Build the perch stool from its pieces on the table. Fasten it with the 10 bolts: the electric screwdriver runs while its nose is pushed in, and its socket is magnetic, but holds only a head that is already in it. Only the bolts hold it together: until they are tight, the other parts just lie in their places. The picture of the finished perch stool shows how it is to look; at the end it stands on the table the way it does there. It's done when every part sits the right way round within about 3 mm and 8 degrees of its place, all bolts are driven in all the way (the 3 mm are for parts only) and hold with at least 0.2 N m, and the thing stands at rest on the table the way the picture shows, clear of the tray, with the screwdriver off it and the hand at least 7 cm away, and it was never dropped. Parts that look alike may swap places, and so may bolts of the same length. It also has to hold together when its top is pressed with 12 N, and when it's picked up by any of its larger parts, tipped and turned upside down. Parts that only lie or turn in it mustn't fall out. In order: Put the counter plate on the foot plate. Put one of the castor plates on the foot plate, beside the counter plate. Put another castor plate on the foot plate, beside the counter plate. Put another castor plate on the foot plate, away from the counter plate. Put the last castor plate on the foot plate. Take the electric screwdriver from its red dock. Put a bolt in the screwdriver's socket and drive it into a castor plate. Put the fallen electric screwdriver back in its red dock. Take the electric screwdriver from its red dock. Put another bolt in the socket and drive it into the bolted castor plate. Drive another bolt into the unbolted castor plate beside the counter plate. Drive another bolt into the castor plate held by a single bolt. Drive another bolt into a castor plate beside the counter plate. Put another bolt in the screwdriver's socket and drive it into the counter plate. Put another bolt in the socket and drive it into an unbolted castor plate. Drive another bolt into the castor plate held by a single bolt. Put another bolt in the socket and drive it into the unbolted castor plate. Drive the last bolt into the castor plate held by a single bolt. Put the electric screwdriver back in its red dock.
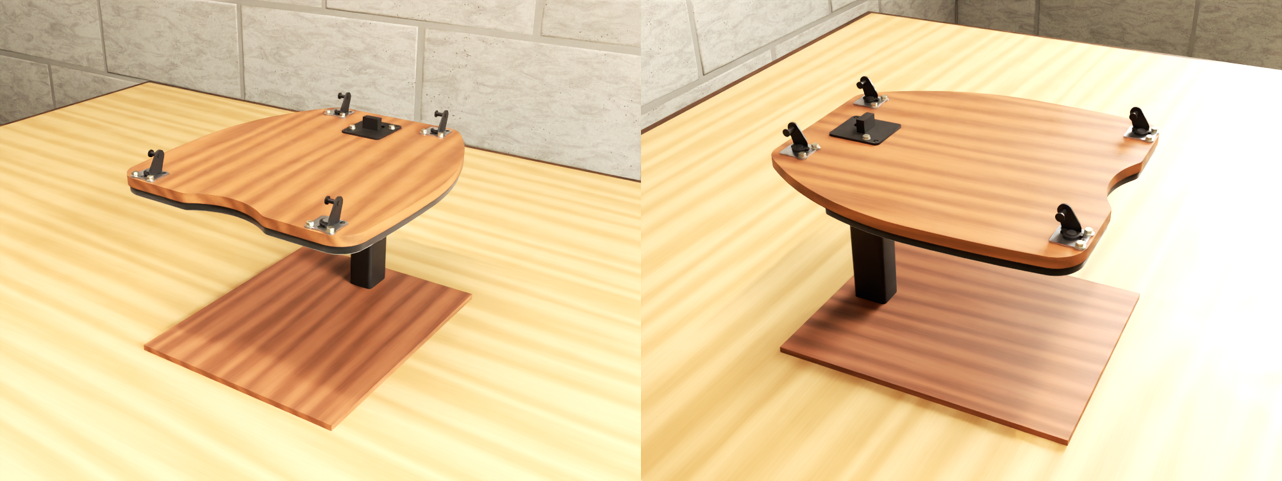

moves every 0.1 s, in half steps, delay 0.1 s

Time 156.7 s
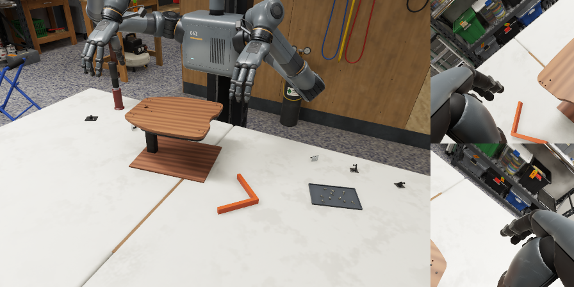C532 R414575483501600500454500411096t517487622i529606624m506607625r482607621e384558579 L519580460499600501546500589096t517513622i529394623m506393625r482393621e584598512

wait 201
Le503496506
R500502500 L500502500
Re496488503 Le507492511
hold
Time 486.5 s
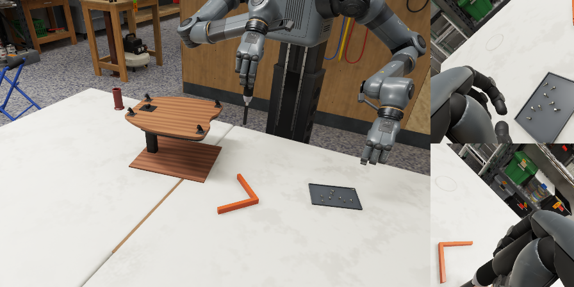C532 R523576461493600498464496407018t509527622i525563624m506561624r486543557e476562548 L611625432499600501549500587000t517466608i525442609m506456575r487460567e673566528

hold
hold
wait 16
L496502500
L487508492501502504500
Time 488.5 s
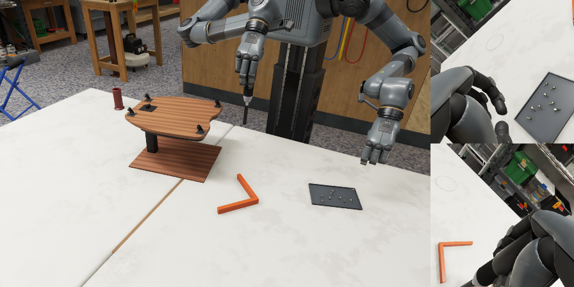C532 R523576461493600498464496407018t509527622i525563624m506561624r486543557e476562548 L611625432499600501549500587000t517466608i525442609m506456575r487460567e672566527

L476516485501502506500
L462524479503502508500
L451534476502504512500
L442542477502504512500
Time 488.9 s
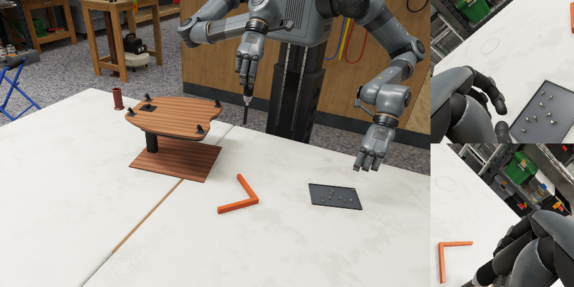C532 R523576461493600498464496407018t509527622i525563624m506561624r486543557e476562548 L603630427492600503551501586000t517466608i525442609m506456575r487460567e669571521

L440544482502504512500
L445544491502506512500
L456542497503504510500
L466542498502504512500
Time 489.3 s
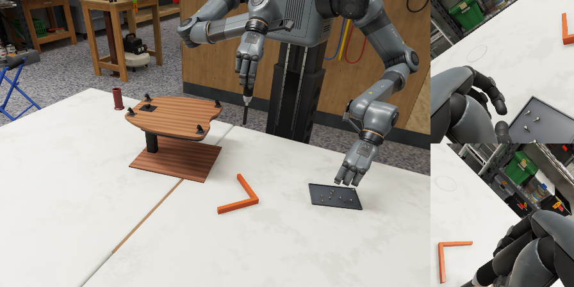C532 R523577461493600498464496407018t509527622i525563624m506561624r486543557e476562548 L591640425484599506554504584000t517466608i525442609m506456575r487460567e662578515

L478538499502504512500
L490534501501502508500
L498524502499502506500
L500510502
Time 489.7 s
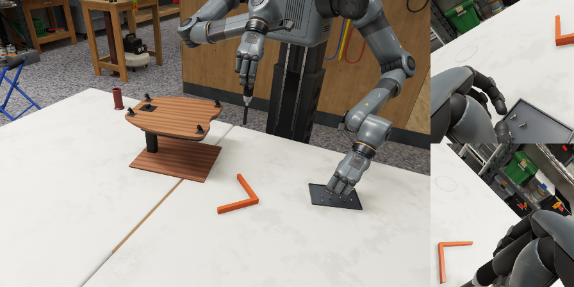C532 R523577461493600498464496407018t509528622i525563624m506561624r486543557e476562548 L587648425477597508556507583000t517466608i525442609m506456575r487460567e660579513

L502502500500500500500
hold
hold
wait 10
L498502502
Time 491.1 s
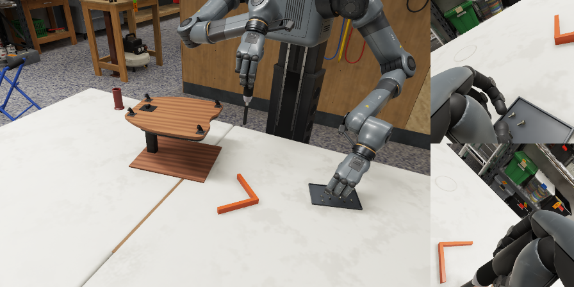C532 R523577461493600498464496407018t509528622i525563624m506561624r486543557e476562548 L587648424477597508556506583000t517466608i525442609m506456575r487460567e660579513

L491508505500502500500
L485516508
L483520508500502500500
L485522508500504500500
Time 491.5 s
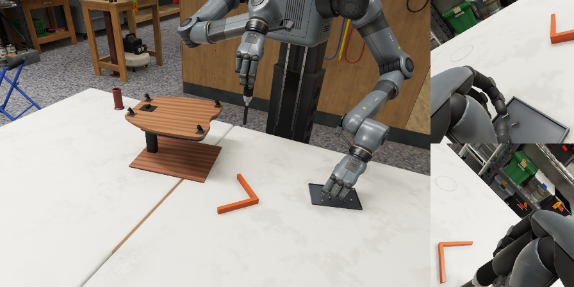C532 R523577461493600498464496407018t509528622i525563624m506561624r486543557e476562548 L585651426477597508557506582000t517466608i525442609m506456575r487460567e658581513

L492520503500504500500
L498514500
hold
hold
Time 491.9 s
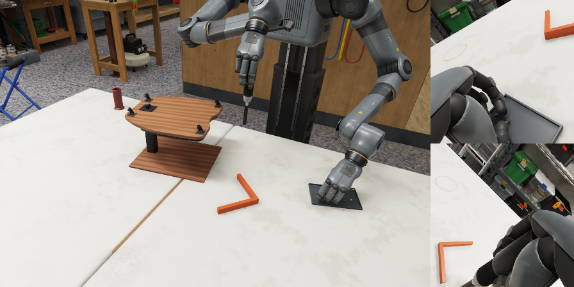C532 R523577461493600498464496407018t509528622i525563624m506561624r486543557e476562548 L584655426477597509558506581000t517466608i525442609m506456575r487460567e657582512

hold
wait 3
L500502500
hold
L498504502
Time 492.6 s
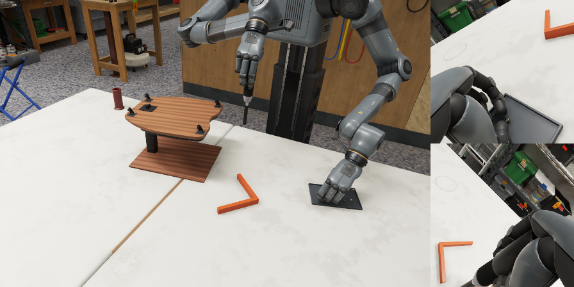C532 R523577461493600498464496407018t509528622i525563624m506561624r486543557e476562548 L584655426478597509558506581000t517466608i525442609m506456575r487460567e657582512

hold
L500502500
L502504500
L502504502
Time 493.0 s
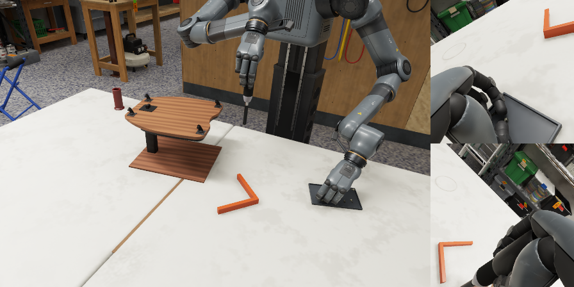C532 R523577461493600498464496407018t509528622i525563624m506561624r486543557e476562548 L583656426477597509558506581000t517466608i525442609m506456575r487460567e657582512

L502504502
hold
L500500500
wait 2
Lt499501500
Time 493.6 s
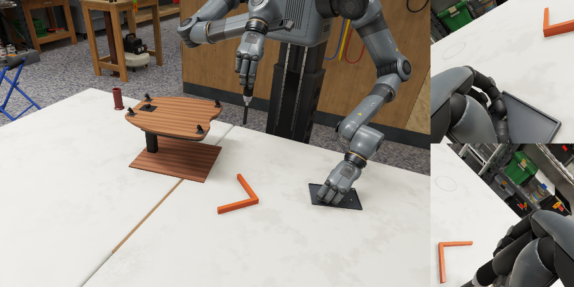C532 R523577461493600498464496407018t509528622i525563624m506561624r486543557e476562548 L584656426478597509558506581000t517466607i525442609m506456575r487460567e657582512

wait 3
Lt500496501i500505500
hold
Lt500496500i499505500
Lt500496500i499505500
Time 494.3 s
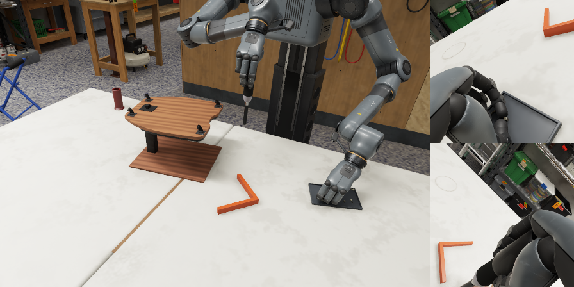C532 R523576461493600498464496407018t509528622i525563624m506561624r486543557e476562548 L584656426477597509558506581000t517463608i525446609m506456575r487460567e657582512

Lt500500499i500501499
Lt501499498i500501498m500500498r500499498
Lt501498499i500502499m500500497r500500497
L500498502
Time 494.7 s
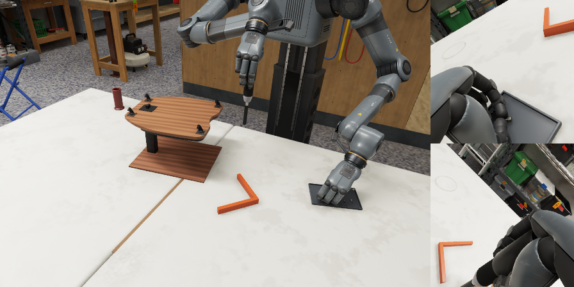C532 R523577461493600498464496407018t509528622i525563624m506561624r486543557e476562548 L584656426478597509558506581000t518461607i524448608m506456574r487459565e657582512

Lt500498500m500500497r500500497
Li500502499
Lt500497499m500500498r500499498
L500498500t501496498i500504497m500500497r500499498
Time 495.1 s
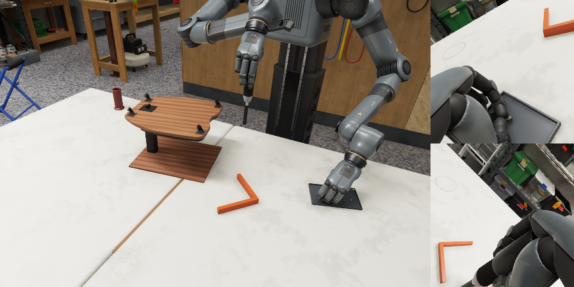C532 R523576461493600498464496407018t509528622i525563624m506561624r486543557e476562548 L584656426478597509558506581000t517461607i524449609m506456571r487459562e657582512

L500496500m500500497r500500497
L500492500t501496498m500500497r500500497
L500490500m500500497
L500488502m500500497r500499498
